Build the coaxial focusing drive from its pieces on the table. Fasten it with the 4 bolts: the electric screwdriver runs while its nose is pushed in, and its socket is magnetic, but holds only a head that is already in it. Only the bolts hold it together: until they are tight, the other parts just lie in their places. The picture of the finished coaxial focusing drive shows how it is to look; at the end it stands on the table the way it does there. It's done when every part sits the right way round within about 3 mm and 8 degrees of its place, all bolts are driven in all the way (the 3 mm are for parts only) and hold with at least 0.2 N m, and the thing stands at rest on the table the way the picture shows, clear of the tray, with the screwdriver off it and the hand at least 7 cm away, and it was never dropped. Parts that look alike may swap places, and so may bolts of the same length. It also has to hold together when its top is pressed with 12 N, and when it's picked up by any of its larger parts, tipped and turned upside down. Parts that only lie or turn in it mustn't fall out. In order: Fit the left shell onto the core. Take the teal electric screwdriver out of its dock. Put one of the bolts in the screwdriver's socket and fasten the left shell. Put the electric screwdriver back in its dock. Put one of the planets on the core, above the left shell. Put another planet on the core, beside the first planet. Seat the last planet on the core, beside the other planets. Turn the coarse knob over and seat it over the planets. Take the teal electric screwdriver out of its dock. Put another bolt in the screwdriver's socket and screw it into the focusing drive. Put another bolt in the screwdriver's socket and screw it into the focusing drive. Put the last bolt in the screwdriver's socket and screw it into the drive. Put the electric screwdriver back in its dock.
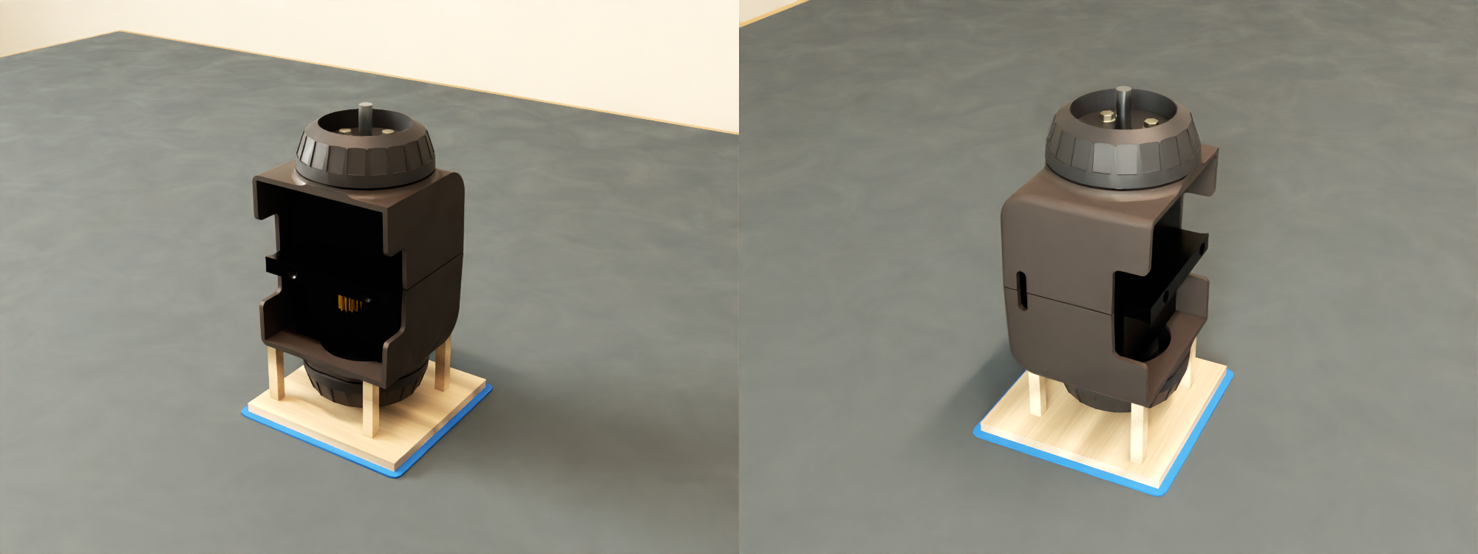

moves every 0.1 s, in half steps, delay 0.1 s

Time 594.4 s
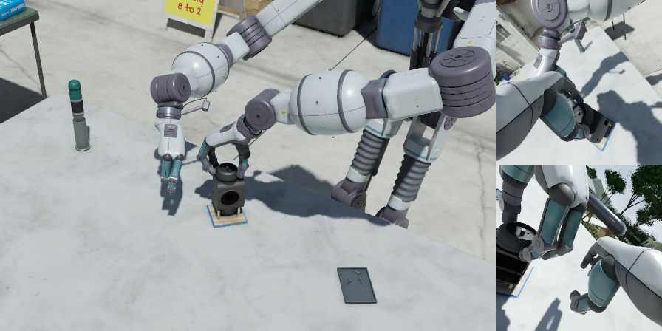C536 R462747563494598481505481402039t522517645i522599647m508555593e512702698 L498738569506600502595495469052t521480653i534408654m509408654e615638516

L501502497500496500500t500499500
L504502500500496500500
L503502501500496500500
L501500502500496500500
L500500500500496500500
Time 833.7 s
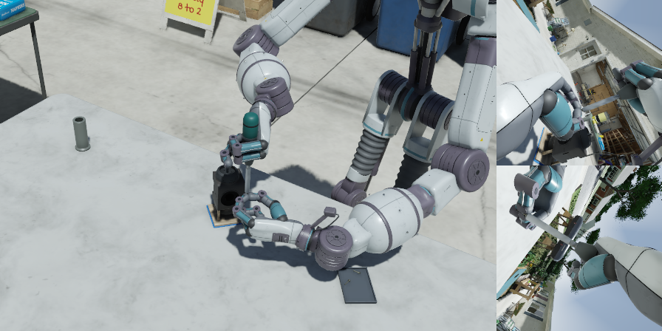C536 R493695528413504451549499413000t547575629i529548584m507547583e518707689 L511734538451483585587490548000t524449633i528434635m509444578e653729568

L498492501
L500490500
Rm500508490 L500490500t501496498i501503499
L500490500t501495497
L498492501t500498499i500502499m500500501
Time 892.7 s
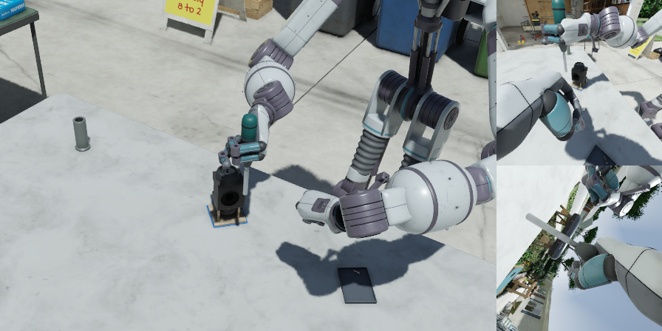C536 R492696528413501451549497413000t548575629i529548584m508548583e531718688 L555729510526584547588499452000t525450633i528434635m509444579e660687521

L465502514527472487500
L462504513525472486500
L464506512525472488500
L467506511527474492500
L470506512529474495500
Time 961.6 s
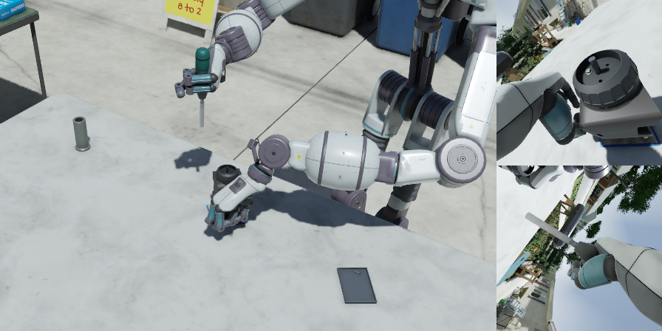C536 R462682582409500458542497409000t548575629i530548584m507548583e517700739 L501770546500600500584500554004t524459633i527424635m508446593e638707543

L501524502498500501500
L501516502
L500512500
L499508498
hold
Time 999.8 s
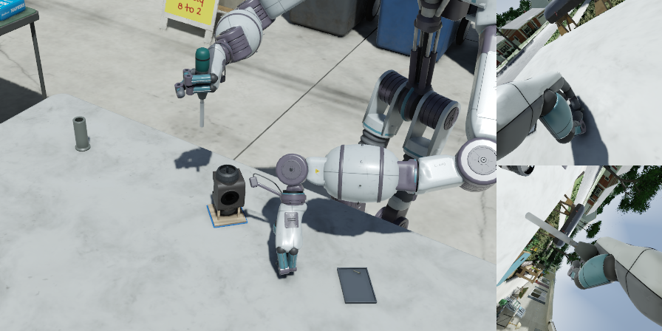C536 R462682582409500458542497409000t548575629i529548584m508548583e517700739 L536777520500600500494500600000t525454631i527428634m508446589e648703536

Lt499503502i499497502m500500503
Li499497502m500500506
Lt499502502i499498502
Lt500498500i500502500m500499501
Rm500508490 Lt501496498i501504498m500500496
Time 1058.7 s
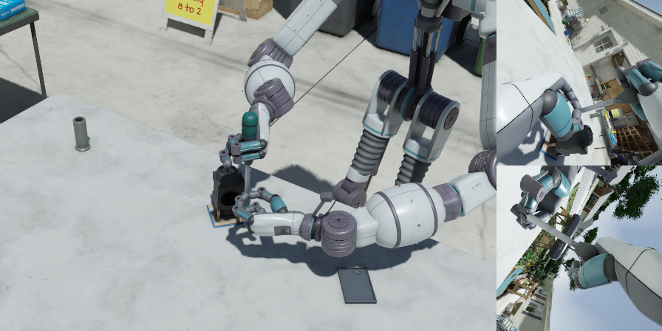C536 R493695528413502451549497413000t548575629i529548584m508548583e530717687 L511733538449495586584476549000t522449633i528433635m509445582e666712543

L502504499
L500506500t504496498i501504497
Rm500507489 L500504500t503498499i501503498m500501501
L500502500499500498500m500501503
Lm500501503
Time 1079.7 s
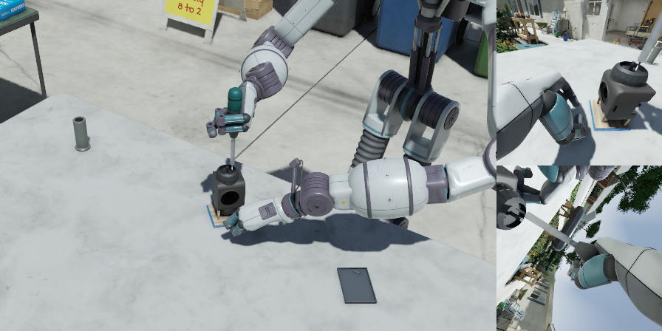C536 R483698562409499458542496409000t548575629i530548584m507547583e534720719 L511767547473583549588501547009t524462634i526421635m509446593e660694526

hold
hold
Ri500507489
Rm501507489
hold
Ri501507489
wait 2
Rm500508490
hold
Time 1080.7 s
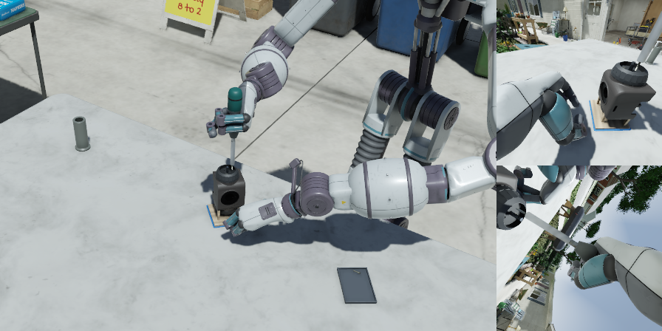C536 R483698562409499458542496409000t548575629i529548584m508547583e534720719 L511767547473583549588501547009t524462634i526421635m509446593e660694526

hold
hold
hold
hold
hold
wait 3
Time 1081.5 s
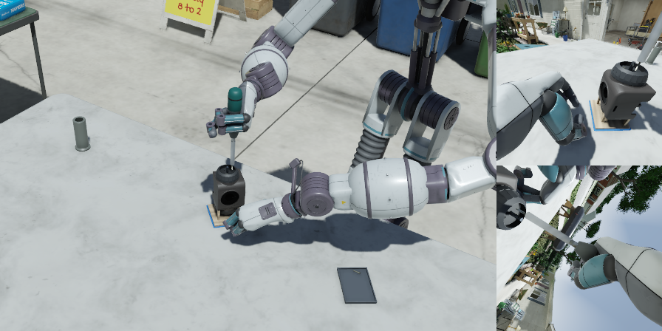C536 R483698562409499458542496409000t548575629i529548584m508547583e534720719 L511767547473583549588501547009t524462634i526421635m509446593e660694526

hold
hold
Ri501507489m500508490
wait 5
Rm499507489
hold
hold
hold
Rm500508490
hold
Ri502507488
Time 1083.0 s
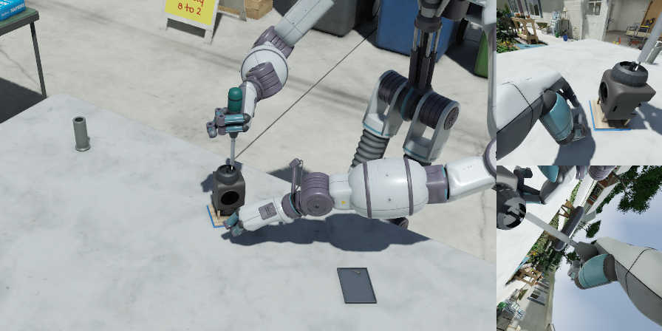C536 R483698562409499458542496409000t548575629i529548584m507547583e534720719 L511767547473583549588501547009t524462634i526421635m509446593e660694526

hold
hold
hold
Ri501507489m500508490
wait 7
R501502502
R500506500
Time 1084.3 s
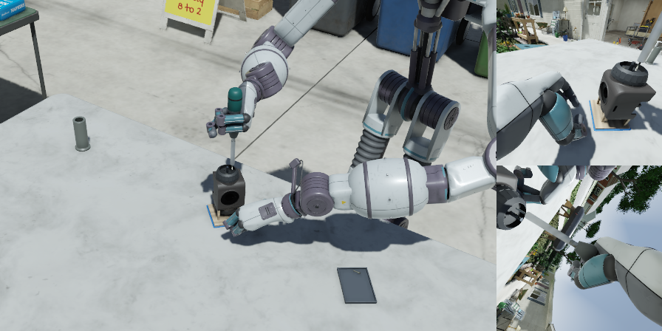C536 R483698562409499458542496409000t548575629i530548584m507547583e534720719 L511767547473583549588501547009t524462634i526421635m509446593e660694526

hold
R500502500i501507489
R500502500
R500504500
R500504500m501508490
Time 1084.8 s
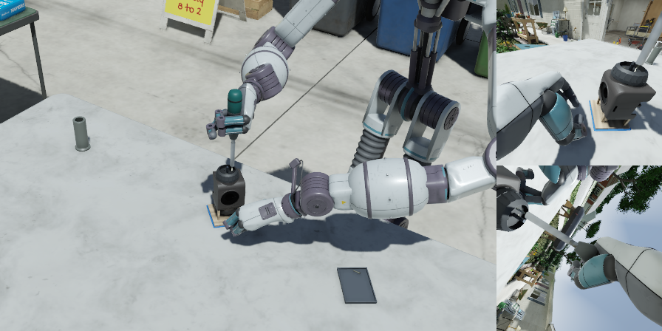C536 R483699562409499458542496409000t548575629i530548584m507547583e535721719 L511767547473583549588501547009t524462634i526421635m509446593e660694526

hold
R498502501
hold
Rm500508490
hold
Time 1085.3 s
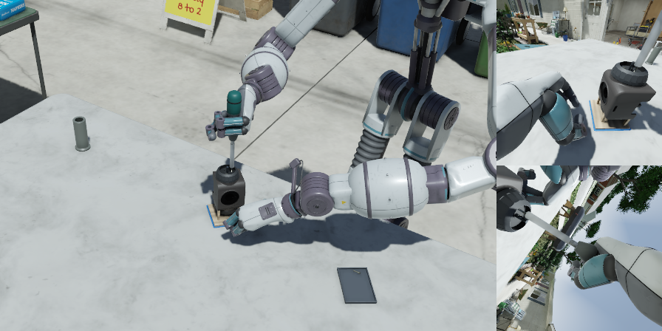C536 R483700562409499458542496409000t548575629i530548584m508547583e535721719 L511767547473583549588501547009t524462634i526421635m509446593e660694526

hold
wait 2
Ri500507489
Rm499508490
hold
Ri501507489
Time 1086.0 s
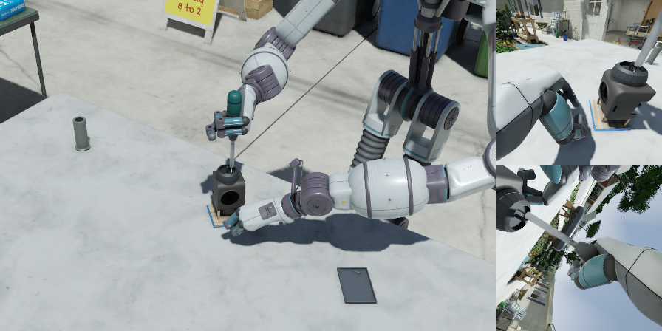C536 R483700562409499458542496409000t548575629i529548584m507547583e535721719 L511767547473583549588501547009t524462634i526421635m509446593e660694526

hold
hold
R500502500
R500506500
R500510500m500508489
R501510502
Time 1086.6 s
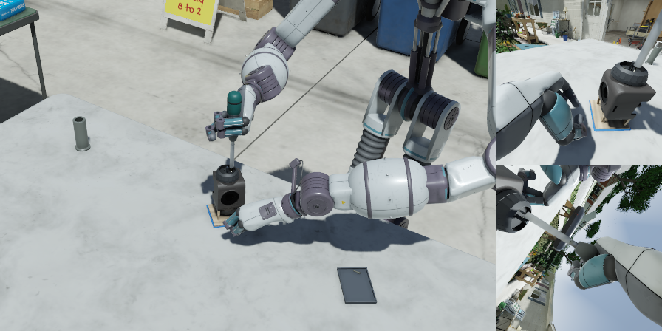C536 R483701562409500458542496409000t548575629i529548584m507547583e535721719 L511767547473583549588501547009t524462634i526421635m509446593e660694526

R501510502
R500510500
R500512500m501508490
R500516500
R500514500
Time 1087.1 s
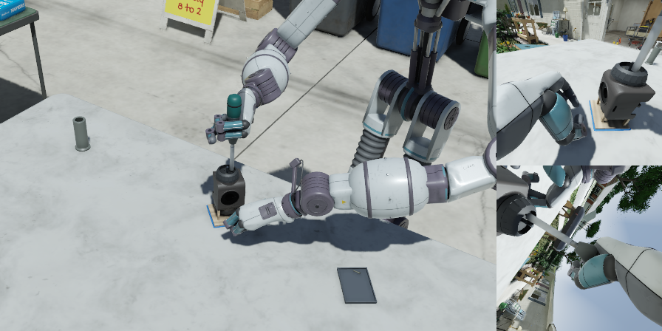C536 R483703562409500458542495409000t548575629i529548584m507547583e537722719 L511767547473583549588501547009t524462634i526421635m509446593e660694526

R500512500
hold
Ri502507489
R502508499
hold
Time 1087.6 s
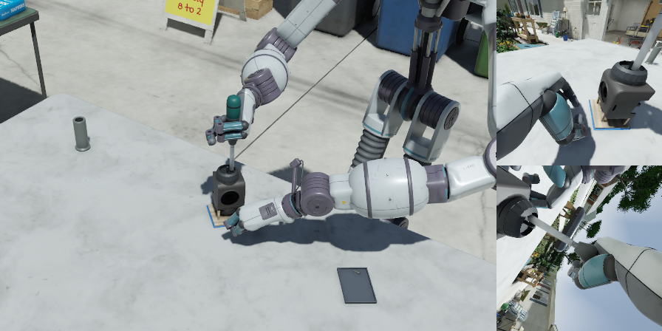C536 R483704562409502458542495409000t548575629i529548584m508547583e536722719 L511767547473583549588501547009t524462634i526421635m509446593e660694526

R502506499
hold
Ri501507489
R503506501
hold
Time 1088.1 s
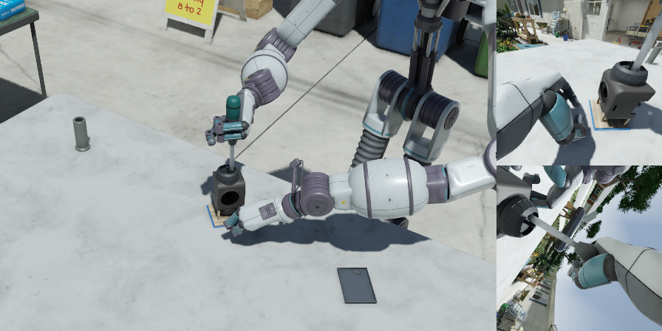C536 R483704562409501458542496409000t548575629i530548584m508547583e536722719 L511767547473583549588501547009t524462634i526421635m509446593e660694526

Rm500508490
R502508499
hold
hold
R503508501
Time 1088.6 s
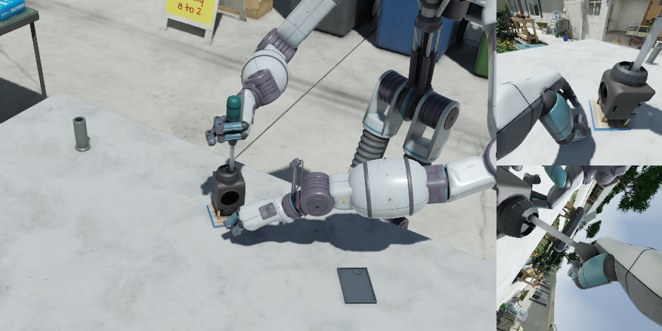C536 R483704562409501458542496409000t548575629i529548584m508547583e537722719 L511767547473583549588501547009t524462634i526421635m509446593e660694526

hold
R502510499
hold
hold
R501508502
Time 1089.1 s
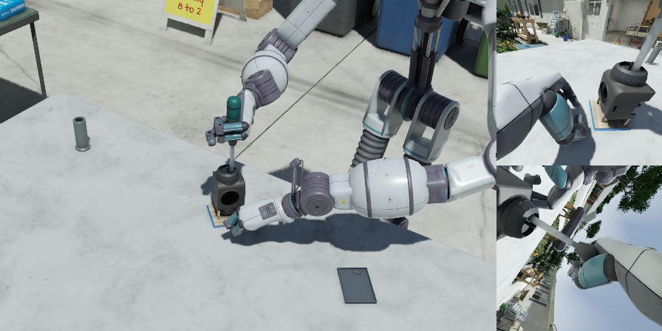C536 R483704562409501458542496409000t548575629i529548584m508547583e537722719 L511767547473583549588501547009t524462634i526421635m509446593e660694526

hold
hold
R502510499
hold
hold
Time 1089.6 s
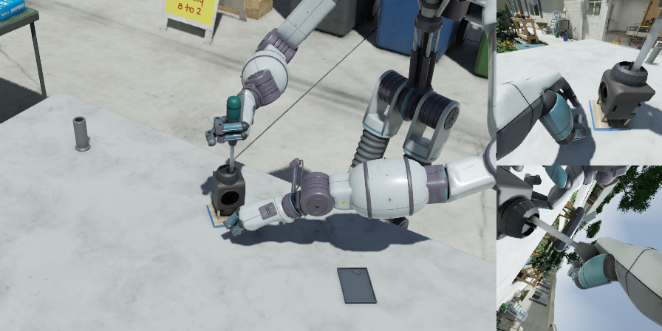C536 R483704562409501458542496409000t548575629i529548584m508547583e537722719 L511767547473583549588501547009t524462634i526421635m509446593e660694526

hold
hold
hold
hold
hold
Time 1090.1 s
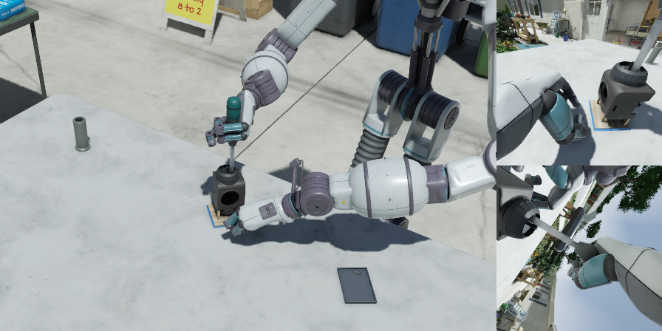C536 R483705562409501458542496409000t548575629i529548584m508547583e537722719 L511767547473583549588501547009t524462634i526421635m509446593e660694526

R503510501
hold
hold
R500510500
hold
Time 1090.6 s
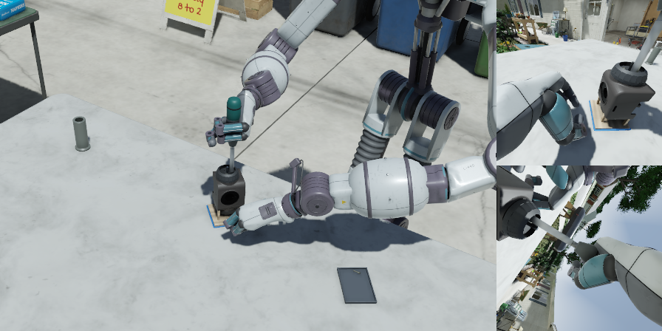C536 R483705562409501458542496409000t548575629i529548584m508547583e537722719 L511767547473583549588501547009t524462634i526421635m509446593e660694526

hold
hold
hold
R502510499
hold
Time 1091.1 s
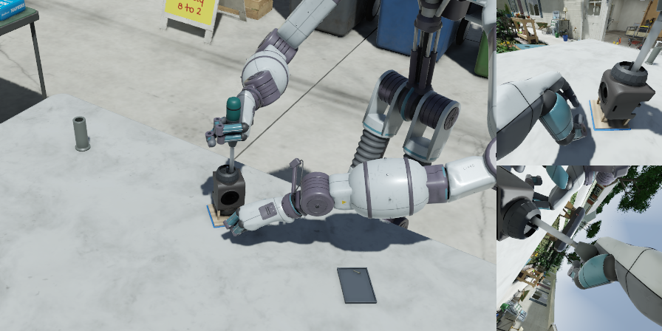C536 R483705562409501458542496409000t548575629i529548584m508547583e537722719 L511767547473583549588501547009t524462634i526421635m509446593e660694526

hold
hold
Rm500507489
Rt499504497
Re534522493
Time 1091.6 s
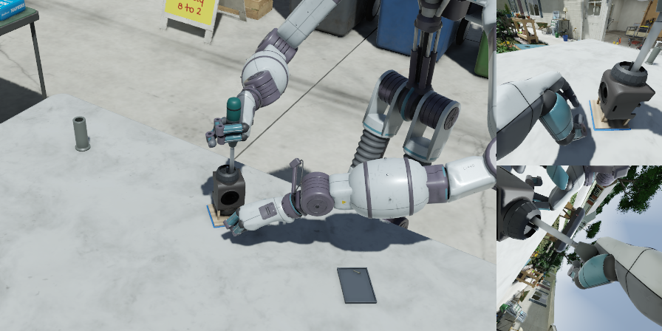C536 R483705562409501458542496410000t548575629i529548584m508548583e537722719 L511767547473583549588501547009t524462634i526421635m509446593e660694526

hold
hold
hold
Ri502507488
hold
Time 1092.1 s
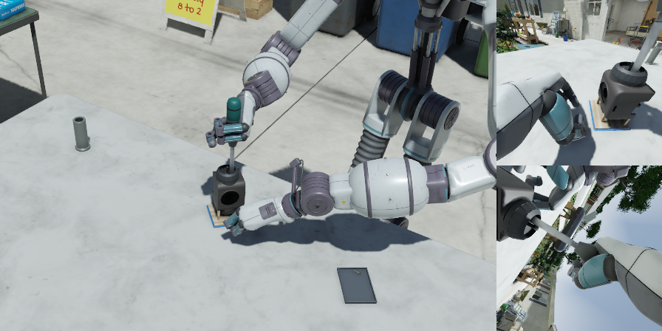C536 R483705562409501458542496409000t548576628i529548584m507548583e540724718 L511767547473583549588501547009t524462634i526421635m509446593e660694526

hold
hold
Ri501507488
hold
hold
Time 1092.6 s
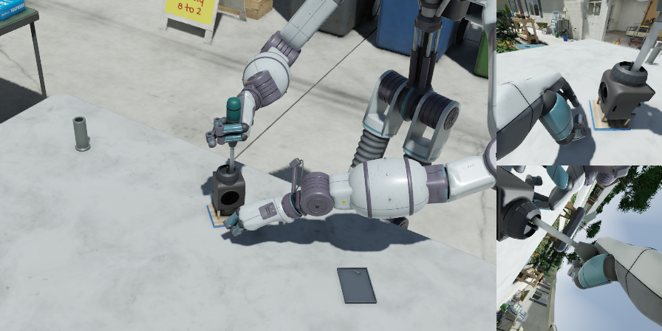C536 R483705562409501458542496409000t548576628i530548584m507547583e540724718 L511767547473583549588501547009t524462634i526421635m509446593e660694526

hold
hold
hold
hold
hold
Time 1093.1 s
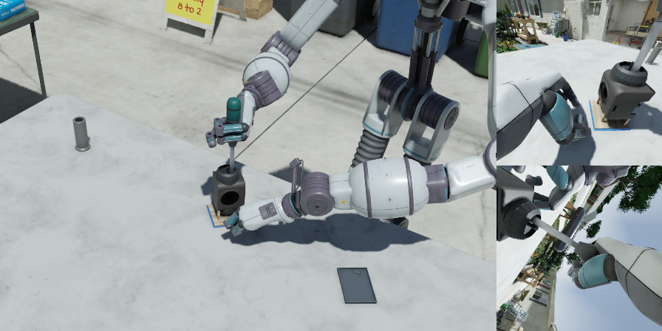C536 R483705562409501458542496409000t548576628i529548584m507547583e540724718 L511767547473583549588501547009t524462634i526421635m509446593e660694526

hold
hold
hold
hold
hold
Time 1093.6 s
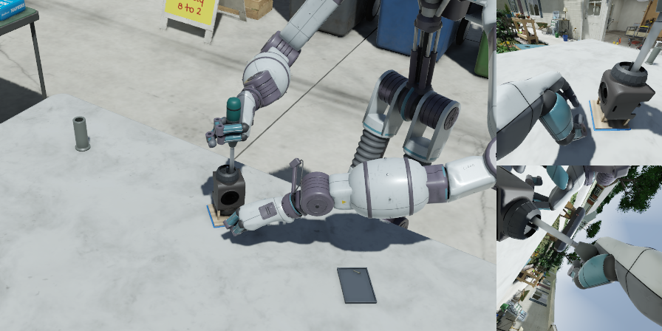C536 R483705562409501458542496409000t548576628i529548584m507547583e540724718 L511767547473583549588501547009t524462634i526421635m509446593e660694526

hold
hold
Rm501507489
hold
hold
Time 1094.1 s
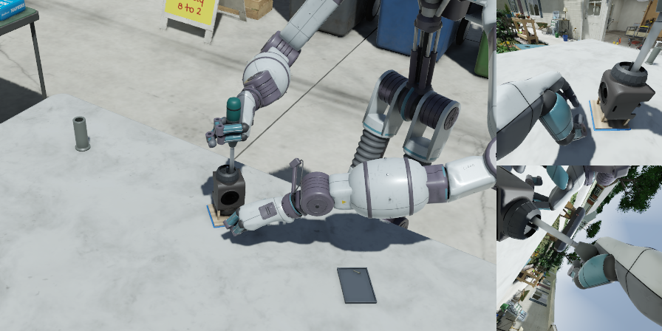C536 R483705562409501458542496409000t548576628i529548584m508547583e540724718 L511767547473583549588501547009t524462634i526421635m509446593e660694526

hold
hold
hold
hold
hold
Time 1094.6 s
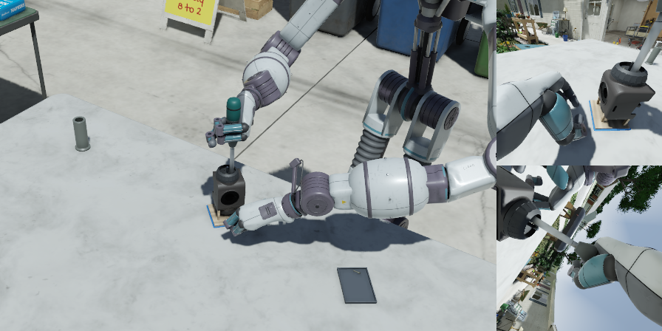C536 R483705562409501458542496409000t548576628i529548584m508547583e540724718 L511767547473583549588501547009t524462634i526421635m509446593e660694526

hold
Rm500508490
hold
hold
hold
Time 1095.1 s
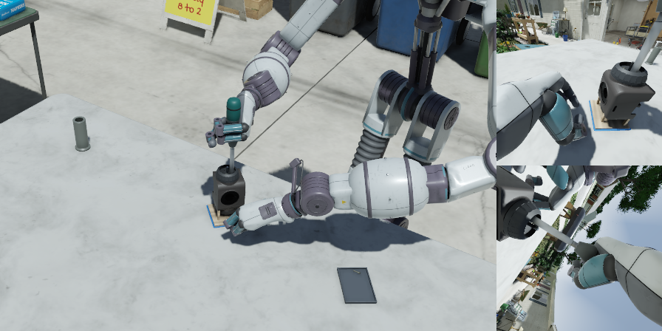C536 R483705562409501458542496409000t548576628i529548584m508547583e540724718 L511767547473583549588501547009t524462634i526421635m509446593e660694526

hold
hold
hold
hold
hold
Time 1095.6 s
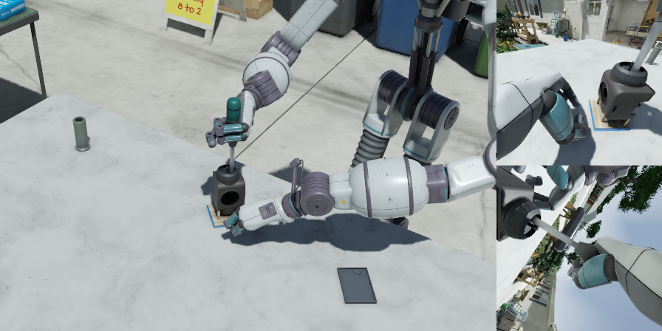C536 R483705562409501458542496409000t548576628i529548584m508547583e540724718 L511767547473583549588501547009t524462634i526421635m509446593e660694526

hold
hold
hold
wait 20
R501508502 L505498502500502500500t500497500i500503500
R501502502 L522488505497510504500t500497499i500502499
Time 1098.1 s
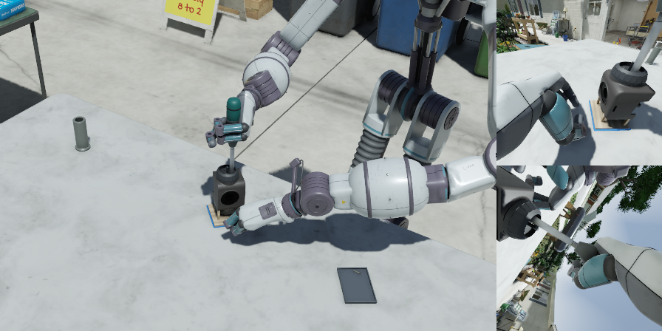C536 R483705562409501458542496409000t548576628i529548584m508547583e540724718 L511767547473583549588501547009t524462634i526421635m509446593e660694526

R501494502 L541478507495520504500t501492497i501507497m500500497
R503478501 L561466511494530507500t501488494i502511494m500501496
R503464501 L574458516493536508500t501488495i502511495m500501496
R503442501 L578452516493538508500t499505502i499496503m500500499
R501442502t498504498 L580452520493540508500m500500503
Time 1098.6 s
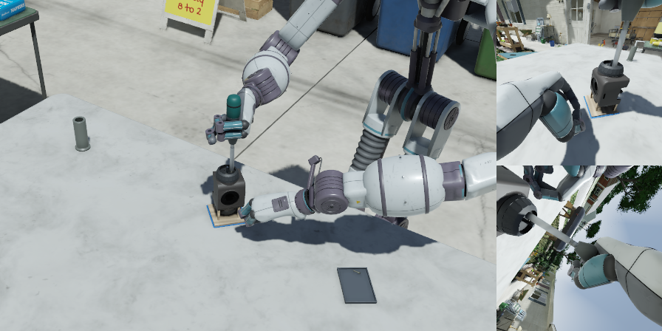C536 R483701562409500458542496409000t548576628i530548584m508547583e538723718 L522761549478584549595508530000t525450629i528432630m509447589e668686520

R501454502 L582454524494540507500m500500503
R501468502 L583456523494540507500t500503502m500500503
R500484500 L582460519494540507500m500499502
L577468513494540507500
L562476504494540507500
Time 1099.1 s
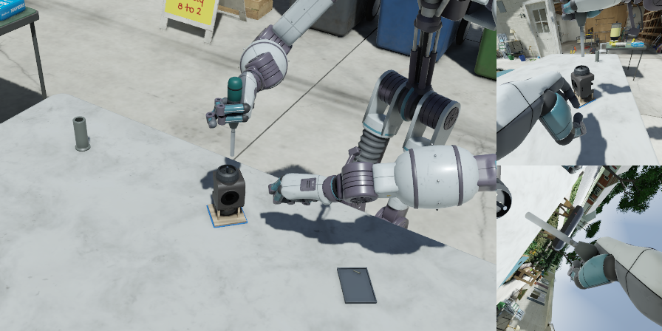C536 R483691563409499458542496409000t548576628i530548584m508547583e532719718 L542749554488587548599516496003t524459633i527425635m509447592e683678517

Rm499508490 L549484497494540507500
R500500500 L540492495494542507500
L536496492494542507500e493500499
Ri501507488 L535498490494540507500
Rm500508490 L536500488494538507500
